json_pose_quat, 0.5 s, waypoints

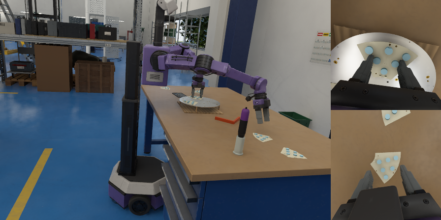R 673 -447 102, 22 -26 -94, -77 -64 0, 66. L 387 163 68, 0 -1 -100, 99 12 0, 57. Base. Camera 53 -1746 523, 5 95 -29, 100 -2 8
{"right": {"position": [0.673, -0.447, 0.102], "rotation": [0.071, 0.891, -0.420, 0.155], "gripper": 0.066}, "left": {"position": [0.387, 0.163, 0.068], "rotation": [0.002, 0.661, 0.750, -0.004], "gripper": 0.057}, "base": [0.000, 0.000, 0.000]}

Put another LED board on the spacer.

{"left": {"position": [0.387, 0.163, 0.065], "gripper": 0.047}}
